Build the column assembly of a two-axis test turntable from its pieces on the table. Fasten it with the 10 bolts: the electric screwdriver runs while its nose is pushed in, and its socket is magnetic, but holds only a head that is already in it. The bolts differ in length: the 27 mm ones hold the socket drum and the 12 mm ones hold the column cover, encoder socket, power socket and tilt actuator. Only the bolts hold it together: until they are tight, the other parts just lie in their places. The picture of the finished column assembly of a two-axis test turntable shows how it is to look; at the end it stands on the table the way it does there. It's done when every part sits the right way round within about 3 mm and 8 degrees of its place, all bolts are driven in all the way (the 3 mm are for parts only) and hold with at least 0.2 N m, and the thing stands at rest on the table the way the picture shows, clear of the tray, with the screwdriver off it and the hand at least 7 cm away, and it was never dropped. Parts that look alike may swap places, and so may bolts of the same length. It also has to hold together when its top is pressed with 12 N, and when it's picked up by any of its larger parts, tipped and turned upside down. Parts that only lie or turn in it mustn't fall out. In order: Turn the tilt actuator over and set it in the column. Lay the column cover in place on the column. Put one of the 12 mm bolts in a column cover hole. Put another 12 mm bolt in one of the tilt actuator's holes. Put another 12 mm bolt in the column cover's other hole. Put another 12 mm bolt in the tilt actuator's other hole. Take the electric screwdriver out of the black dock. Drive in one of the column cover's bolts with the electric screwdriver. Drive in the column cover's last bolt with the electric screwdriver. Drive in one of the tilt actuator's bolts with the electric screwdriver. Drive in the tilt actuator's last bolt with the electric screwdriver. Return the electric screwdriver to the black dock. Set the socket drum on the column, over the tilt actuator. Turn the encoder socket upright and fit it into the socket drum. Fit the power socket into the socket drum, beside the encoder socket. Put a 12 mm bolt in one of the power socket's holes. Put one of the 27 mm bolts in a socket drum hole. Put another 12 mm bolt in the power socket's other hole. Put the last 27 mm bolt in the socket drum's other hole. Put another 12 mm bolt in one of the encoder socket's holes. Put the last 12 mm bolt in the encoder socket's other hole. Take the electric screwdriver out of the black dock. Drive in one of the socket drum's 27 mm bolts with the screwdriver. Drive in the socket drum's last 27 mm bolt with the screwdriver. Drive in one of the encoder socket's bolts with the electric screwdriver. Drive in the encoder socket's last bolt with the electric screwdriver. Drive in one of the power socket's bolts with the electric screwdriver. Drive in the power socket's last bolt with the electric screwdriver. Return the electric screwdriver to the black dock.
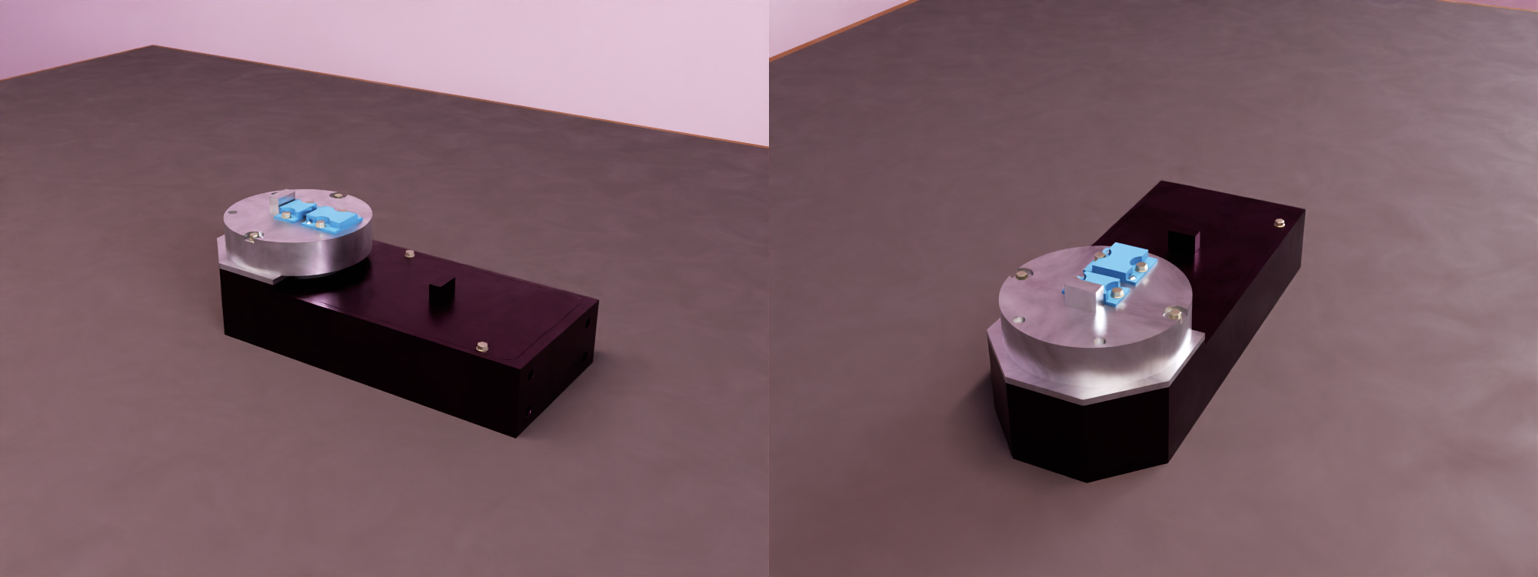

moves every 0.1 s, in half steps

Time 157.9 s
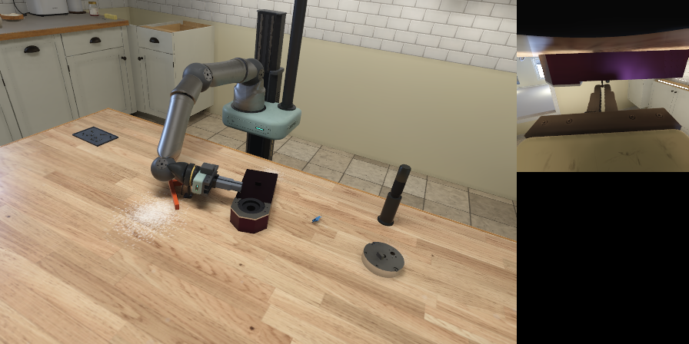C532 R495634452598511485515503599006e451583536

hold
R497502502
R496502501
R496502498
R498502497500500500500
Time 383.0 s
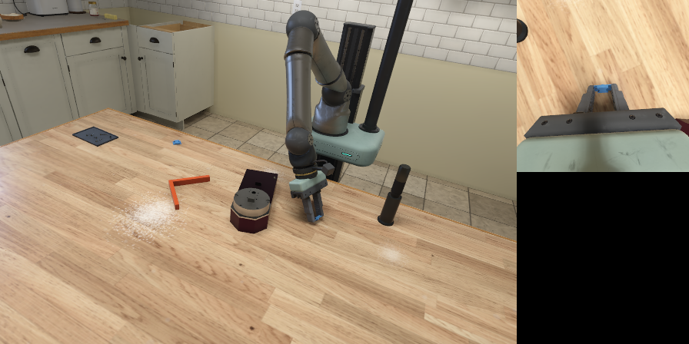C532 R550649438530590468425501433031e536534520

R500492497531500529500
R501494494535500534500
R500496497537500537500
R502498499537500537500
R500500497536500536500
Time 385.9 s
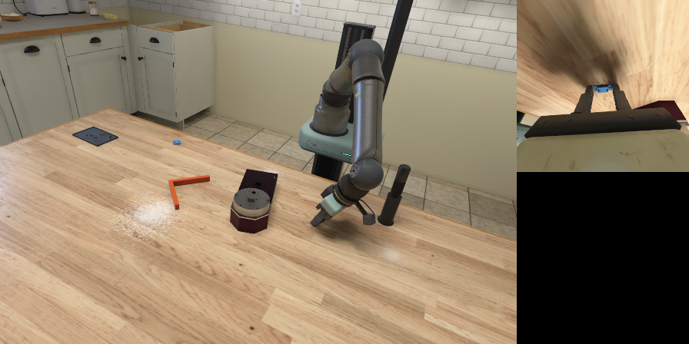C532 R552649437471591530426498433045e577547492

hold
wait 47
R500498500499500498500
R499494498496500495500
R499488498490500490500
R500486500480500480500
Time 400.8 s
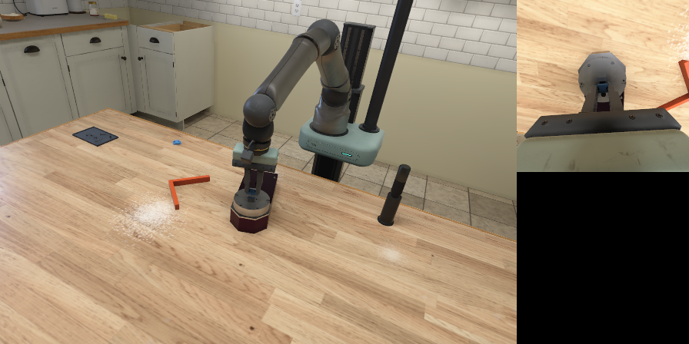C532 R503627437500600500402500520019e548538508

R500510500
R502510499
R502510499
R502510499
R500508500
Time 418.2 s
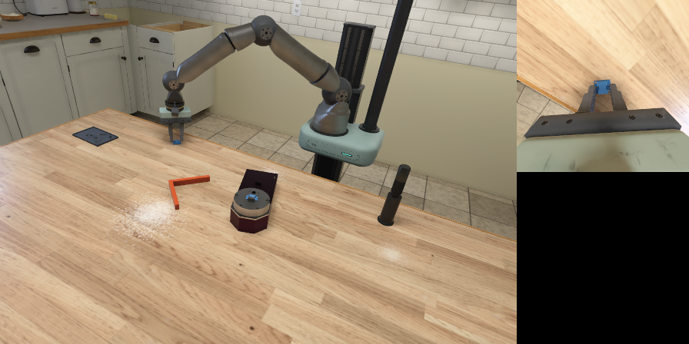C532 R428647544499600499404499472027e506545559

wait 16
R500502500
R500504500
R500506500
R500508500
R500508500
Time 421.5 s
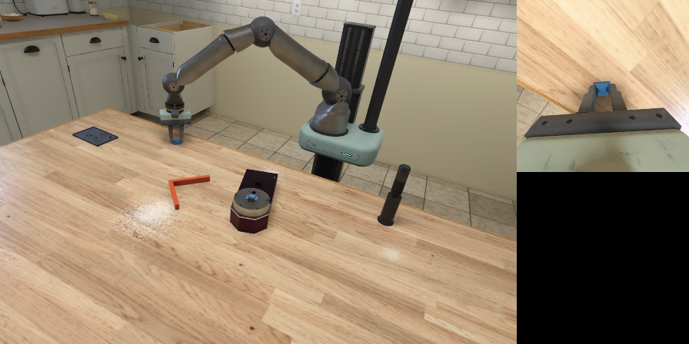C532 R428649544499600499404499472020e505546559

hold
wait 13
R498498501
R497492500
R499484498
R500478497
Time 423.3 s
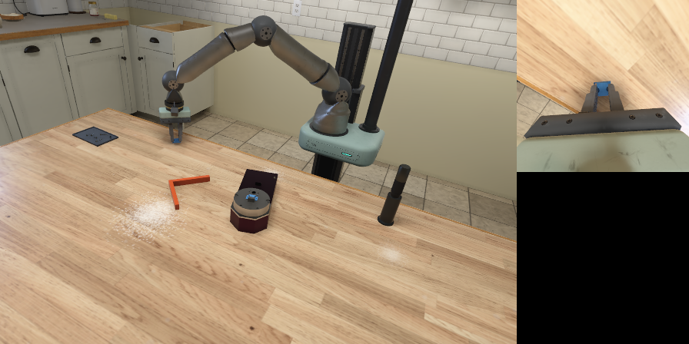C532 R428647544499600499404499473019e506545559

R500474497
R504472492500502500500
R516472481500504500500
R528478467500504500500
R536482451500506500500
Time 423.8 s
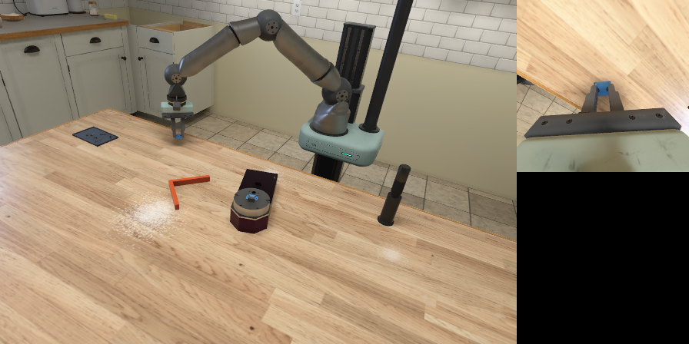C532 R433640538499600499403499475019e510540558

R545486437500510500500
R554486428500510500500
R560486426502510499500
R562484425502510499500
R560482423500510500500
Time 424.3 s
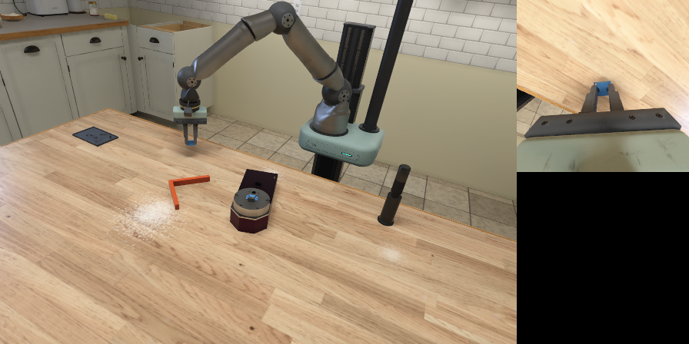C532 R449636518499600500401499485019e519532548

R557484426500512500500
R554488428499512498500
R554488428499510498500
R554488428500510500500
R556488424500510500500
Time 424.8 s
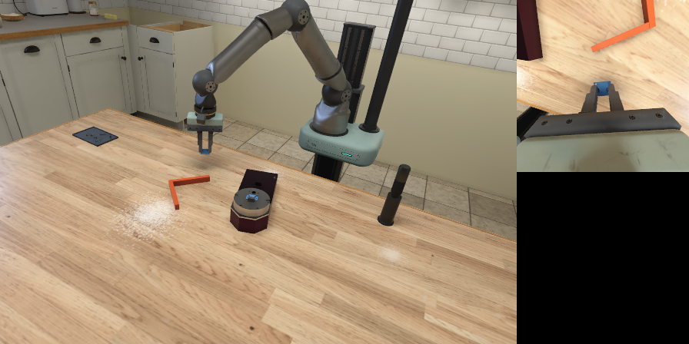C532 R464632497499600499400499496019e528528539

R558488423500510500500
R558490420500510500500
R558492423500510500500
R556490427500510500500
R557488429500510500500
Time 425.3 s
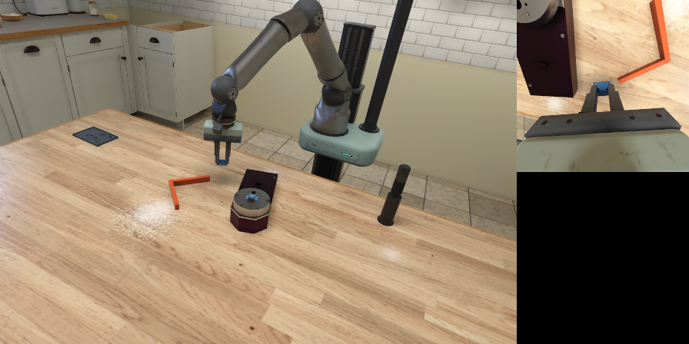C532 R479629478499600499400499505019e537527529

R559488425500510500500
R558488423499510498500
R557488426499510498500
R554488431500510500500
R550488433500510500500
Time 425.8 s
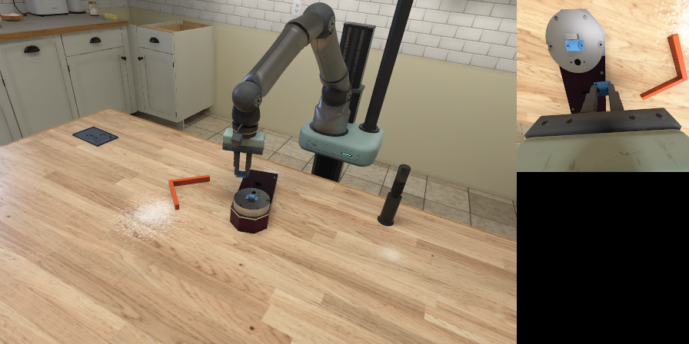C532 R497625455499600500401499516019e544529520

R544492438500510500500
R536500451500508500500
R528506464
R515510479500502500500
R506508491
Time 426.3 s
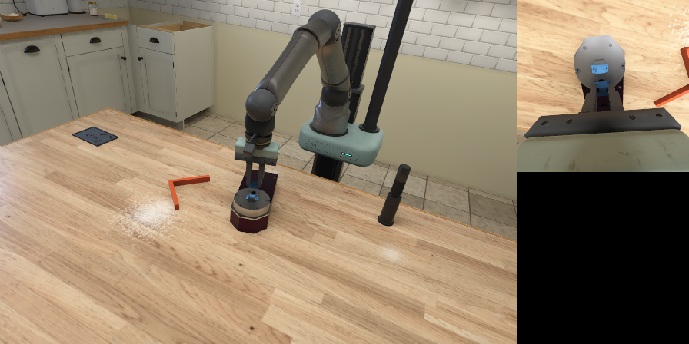C532 R504626445499600500402499521019e548532513

hold
hold
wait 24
R499502498
R500506497
R502510499
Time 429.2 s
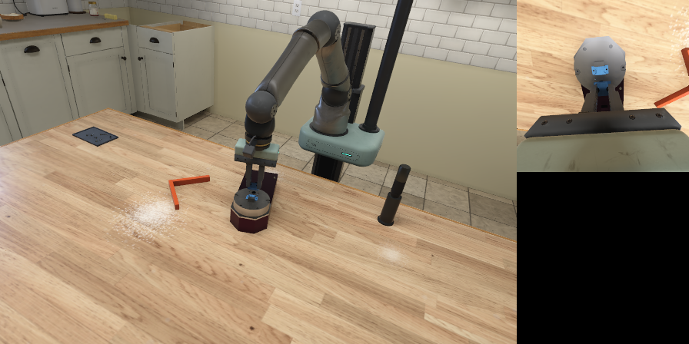C532 R504627445499600500402499521019e548533513

R502510499
R500510497
R499510498
R499508498
R499506498500500497500
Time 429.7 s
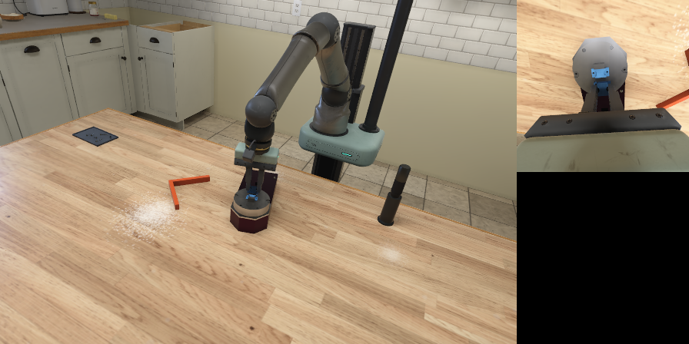C532 R504630444500600500402500521019e547534512

R499504498502500493500
R496502498504500492500
R499502498501500502500
R504502499498500514500
R506502501496500515500
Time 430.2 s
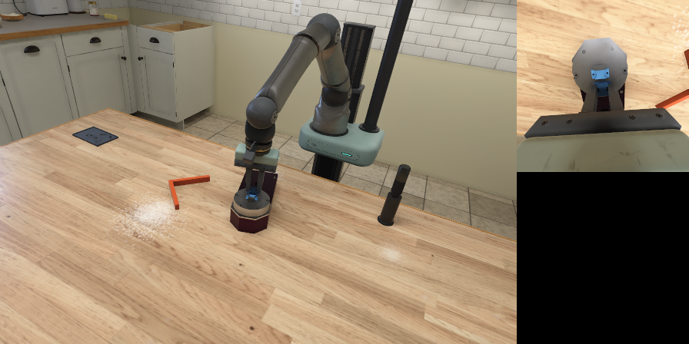C532 R505630444497600500402497521019e548535511

R501502502496500501500
R497502502494500485500
R496502501498500487500
R499504498506500501500
R504504495513500511500
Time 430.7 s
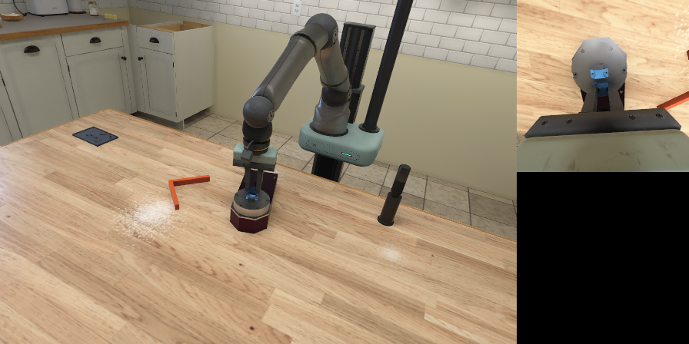C532 R504630444500600501402500521019e546535512

R505504496506500508500
R501504502491500502500
R499504506483500497500
R498504504494500495500
R498502497510500493500
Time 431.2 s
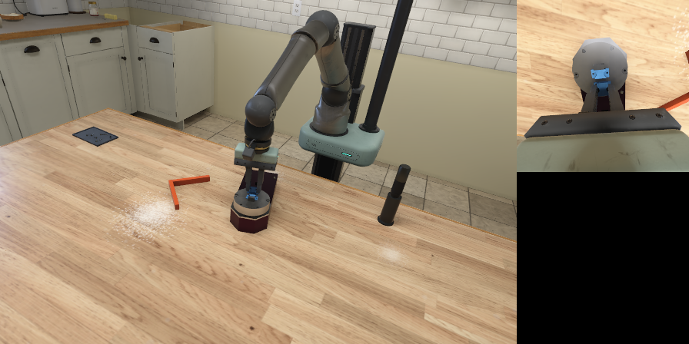C532 R504630444500600497402501521019e547533513

R498502494518500494500
R500504497507500500500
R503506500494500505500
hold
R503506500498500501500
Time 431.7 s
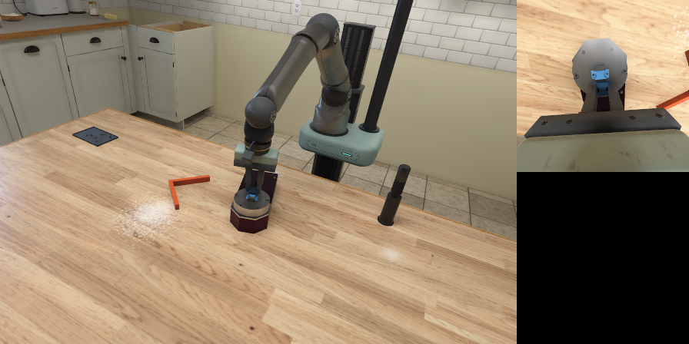C532 R504630444499600500402499521019e547535511

hold
hold
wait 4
R503502500
R503498500
R500496500
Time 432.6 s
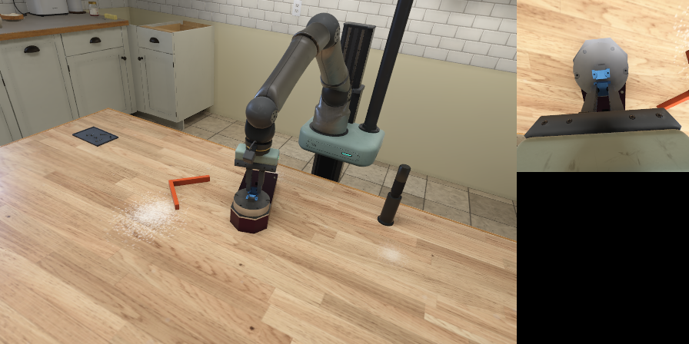C532 R505630444499600500402499521019e547534511

R498494501
hold
R500498500
hold
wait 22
R500502503
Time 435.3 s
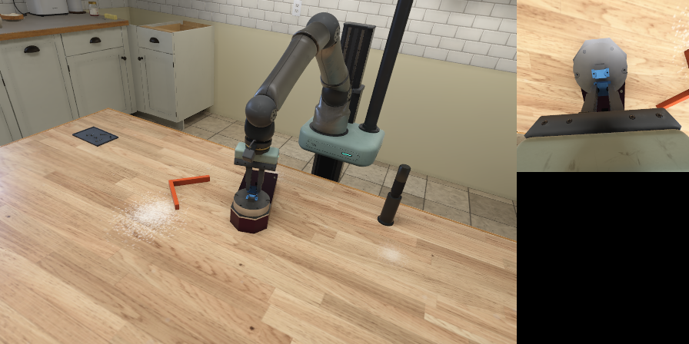C532 R504629444499600500402499521019e547534512

R498504504
R500504503
R502504499506498498500
R501504494512498499500
R499504496504500502500
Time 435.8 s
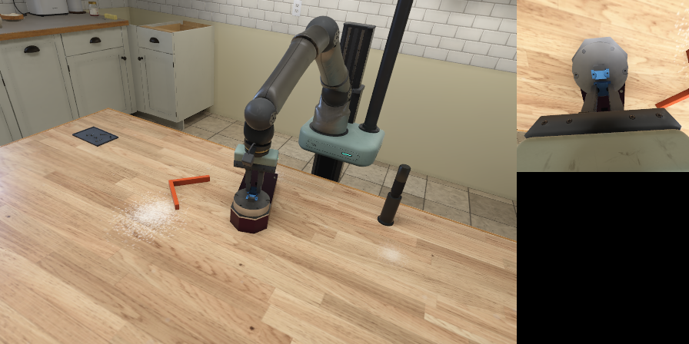C532 R504630444500600504402499520019e547536510

R501504502489500505500
R502504503482500506500
R500504503493500498500
R497504500508500487500
R496504498511500487500
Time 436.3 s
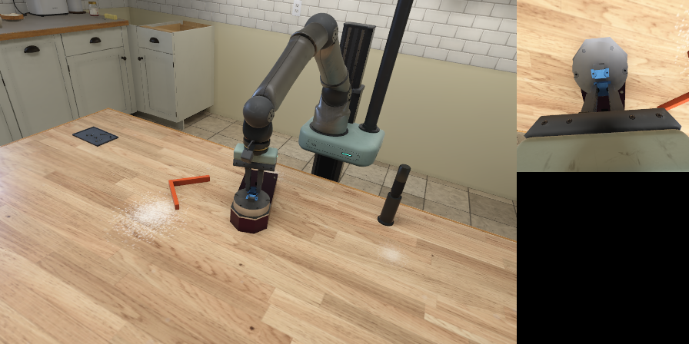C532 R504630444503600500402503521019e546535512

R502504499504500502500
R504504499499500516500
R506504501498500514500
R501504502496500498500
R497504502494500485500
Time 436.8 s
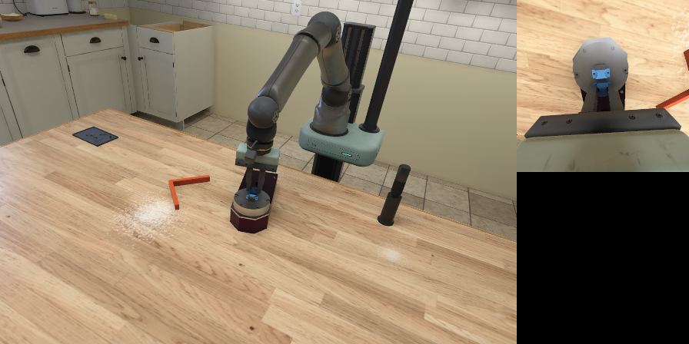C532 R505630444499600498402499521019e548533512

R496504501498500487500
R500504497508500501500
R505504496515500511500
R503506498506500508500
R498506501494500499500
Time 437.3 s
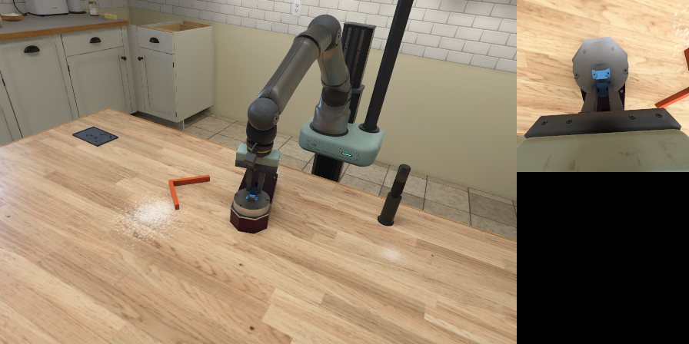C532 R505630444498600502402497521019e548535510

R498506504492500496500
R498506501
hold
hold
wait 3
R497504500
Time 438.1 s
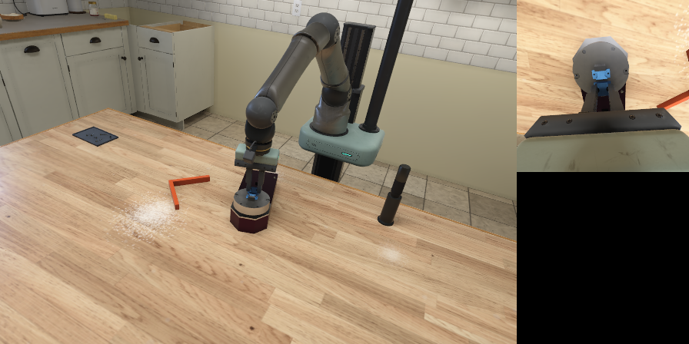C532 R505630444499600500402499521019e547534512

R497502500
R496500498
R498496497
R499496498
R500496500
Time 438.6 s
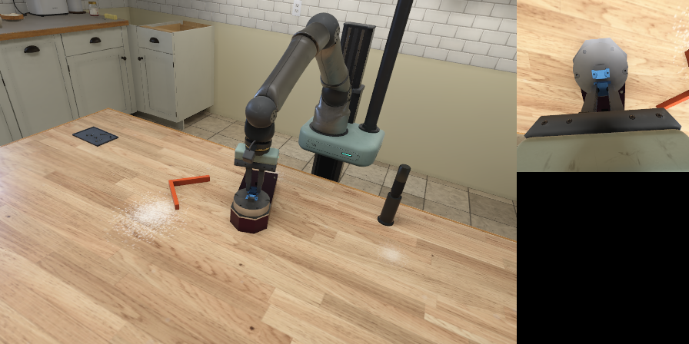C532 R504630444499600500402499521019e547534512

hold
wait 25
R501500502
R501502502500500497500
R501502502
R498502501502500499500
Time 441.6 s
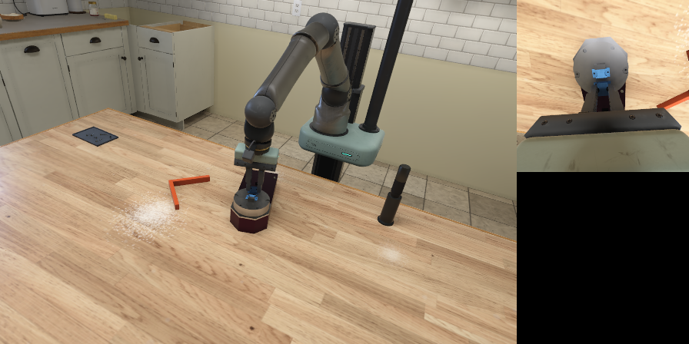C532 R505630444500600500402500521019e547534512

R499502498505500496500
R498502494508500494500
R500502497501500502500
R504500502492500513500
R505500504489500513500
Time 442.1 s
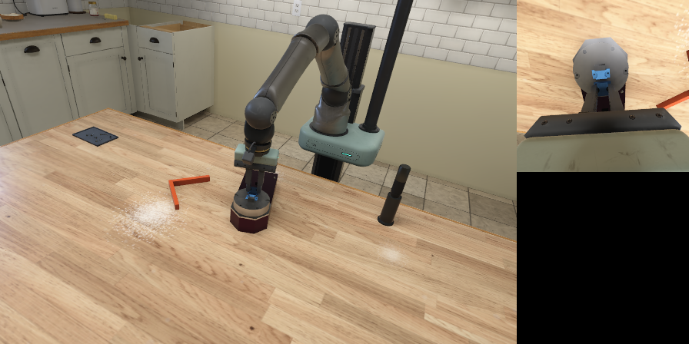C532 R505630444498600501402498521019e548534511

R498500501493500498500
R494502502500500483500
R496502501505500486500
R500502497507500502500
R505504496509500516500
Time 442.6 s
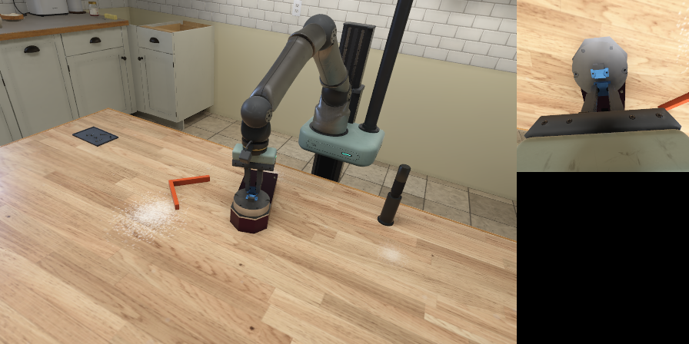C532 R504630444502600501402502521019e546535511

R503502498501498512500
R501502502490500497500
R496502505485500489500
R497502502495500494500
R497500500513500501500
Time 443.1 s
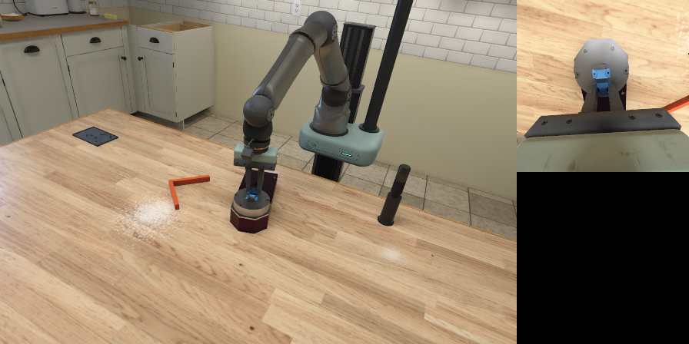C532 R505630444502600496402503521019e546534513

R498500497520500503500
R499502498507500502500
R499502498492500503500
R500500500491500502500
hold
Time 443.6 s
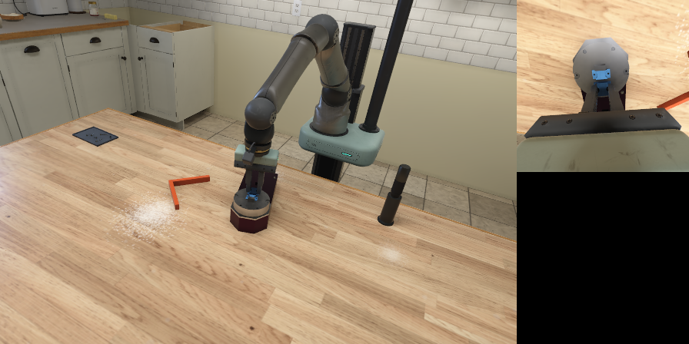C532 R505631444500600500402500521019e547535511

hold
hold
hold
hold
hold
R500502500498500501518
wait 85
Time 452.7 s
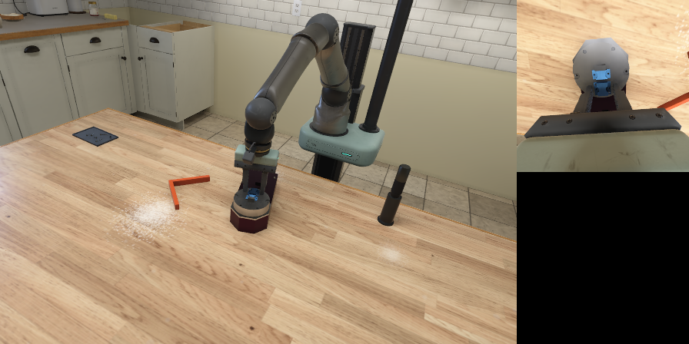C532 R505631444500600499402500521037e547535511

R500496500
R500490500
R500482500
R501476502502500499478
R500478500
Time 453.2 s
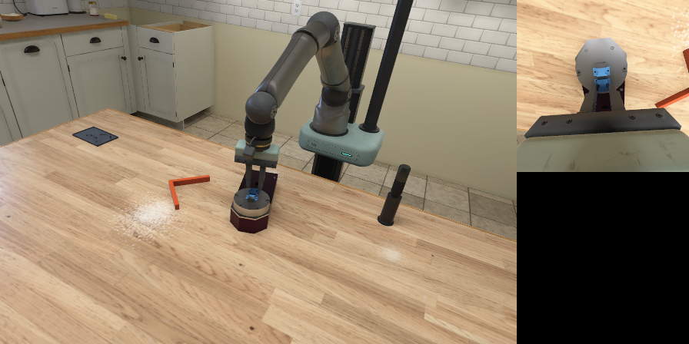C532 R505627444500600500402500521023e547533512

R499486498500500500500
R500492500
hold
hold
hold
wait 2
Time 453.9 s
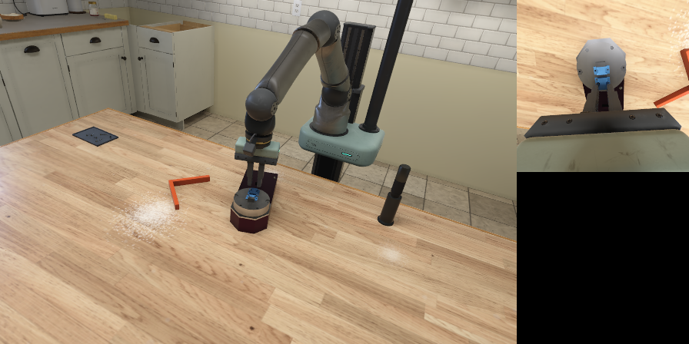C532 R505625444500600500402500521015e548533513

B500496500
B500487500
B500475500
B500464500
B500455500
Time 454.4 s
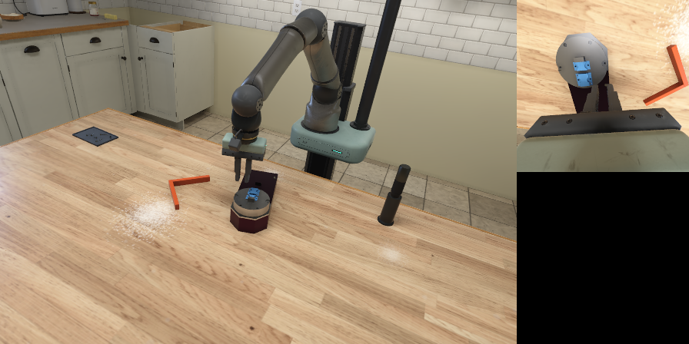C532 R494625450500600500402500521015e539533518

B501448500
B501442500
B500438500
B500437500
B500437500
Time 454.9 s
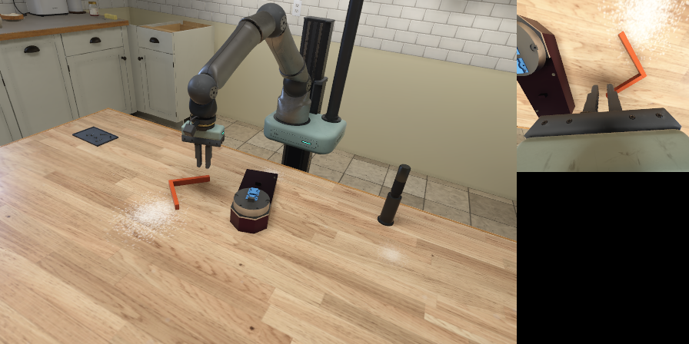C532 R464625466500600500402500521015e510533533

B501438500
B501442499
B500448499
B500456500
B500465500
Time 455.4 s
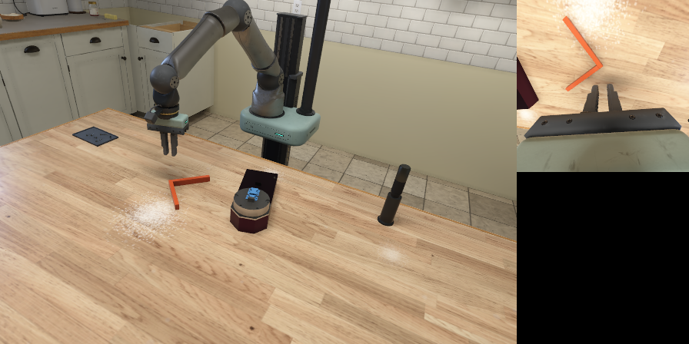C532 R437625479500600500402500521015e482533547

B500474500
B500485500
hold
hold
hold
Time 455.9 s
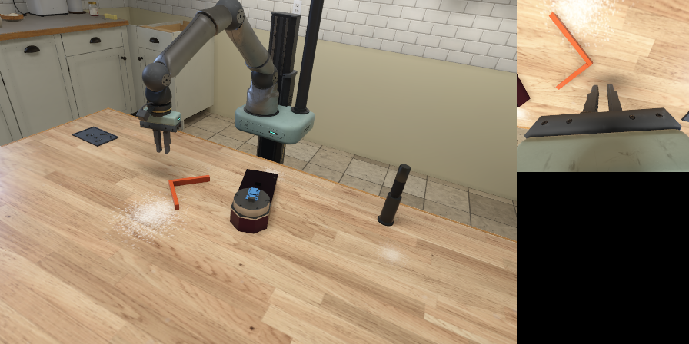C532 R433625482500600500402500521015e476533551

hold
hold
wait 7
R495502504
R490502510500498500500
R478506521502492499500
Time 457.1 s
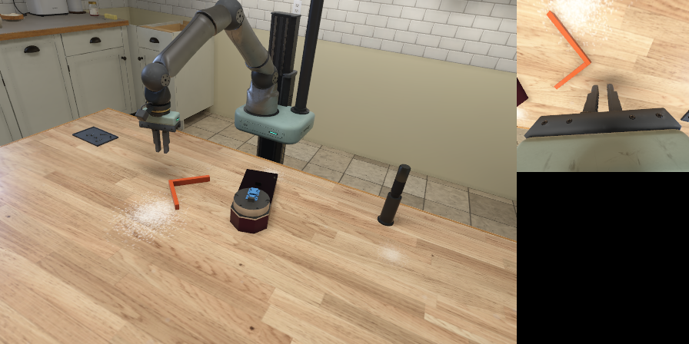C532 R432625483500600500402500520015e475533551

R464508536500488497500
R450512550500486497500
R438514558500484497500
R432516563502482496500
R430516567503480498500
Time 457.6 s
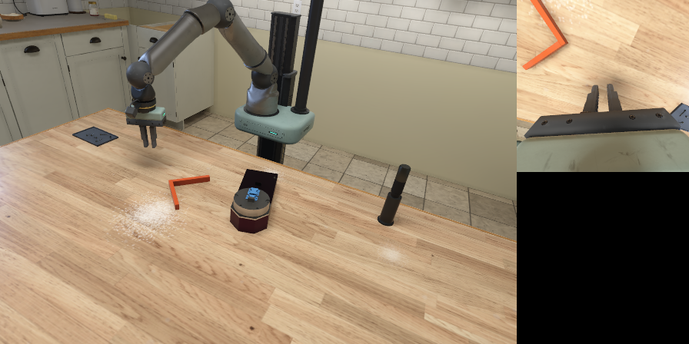C532 R417629497503600501400503506015e467533557

R431514565502480499500
R429514562500480497500
R429516562502480496500
R432518563503480498500
R433518564503480498500
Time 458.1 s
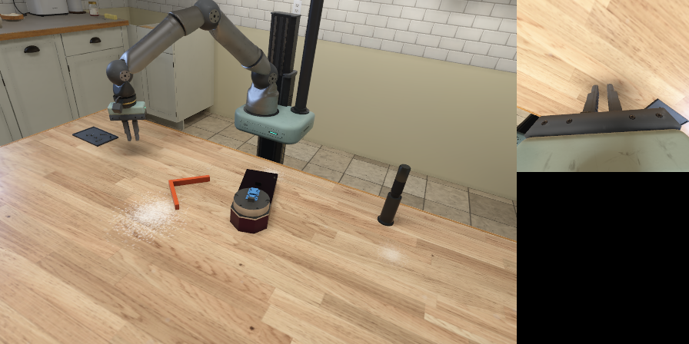C532 R397633515505600504401505486015e455537565

R430518564502482499500
R431518565502482499500
R433514567503480498500
R435516567503480498500
R433518567503480500500
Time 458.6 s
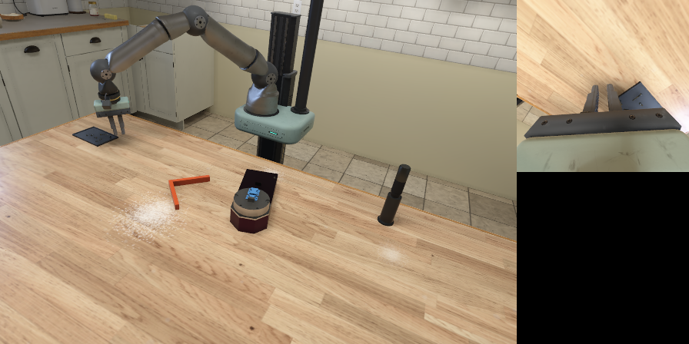C532 R379637531506600507405508469015e444544572

R435520563503482500500
R443524554503484498500
R456524542502488499500
R471522529500492500500
R485518516501494502500
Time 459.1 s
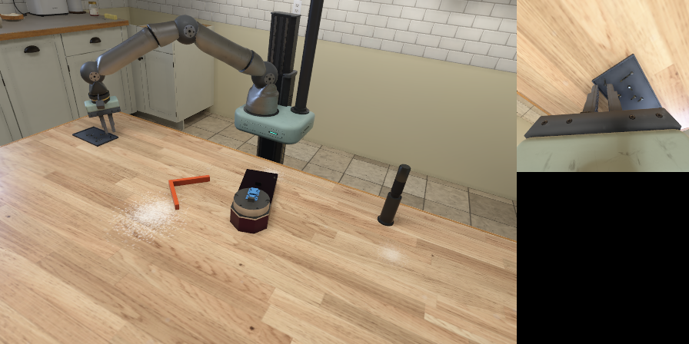C532 R363644546506599510411510455015e435553577

R495514506
R501508502
hold
hold
hold
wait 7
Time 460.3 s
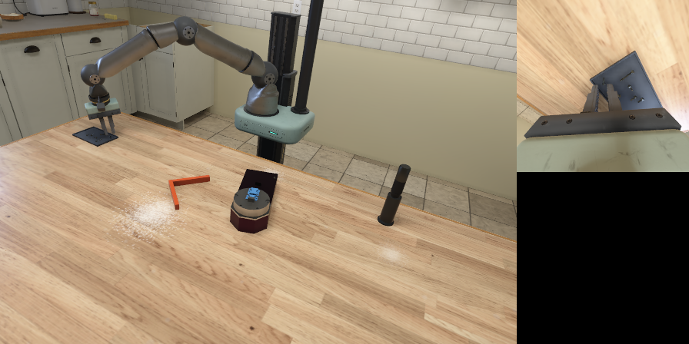C532 R363646547505599510412509454015e435553577

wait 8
R498502501500500500495
hold
R500504500500502500500
R500506500500504500500
R498508501
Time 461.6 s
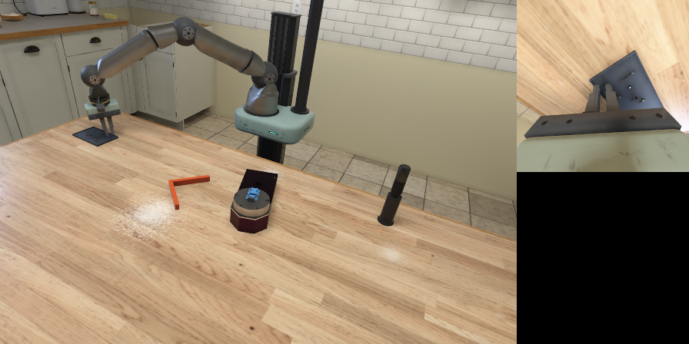C532 R363647547505599510411509455010e434554577

R498508501500502500500
R500508503
R500508503
R498508501
hold
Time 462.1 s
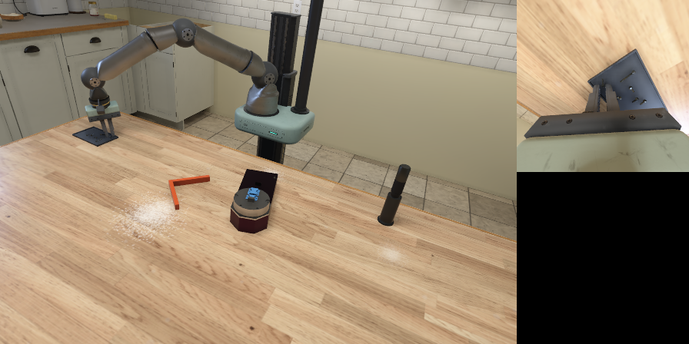C532 R362649548505599510411509456011e434555577

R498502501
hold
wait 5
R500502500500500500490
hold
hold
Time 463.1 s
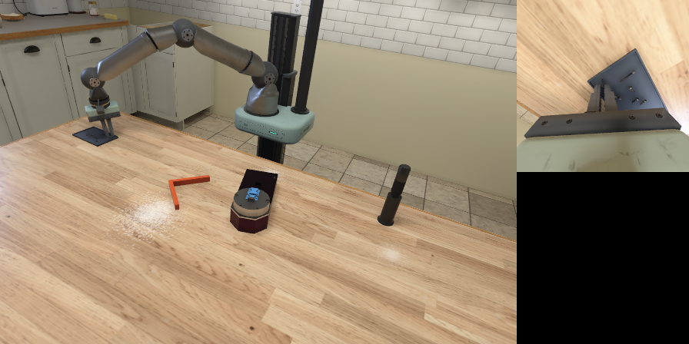C532 R362649548506599510411510456006e434555577

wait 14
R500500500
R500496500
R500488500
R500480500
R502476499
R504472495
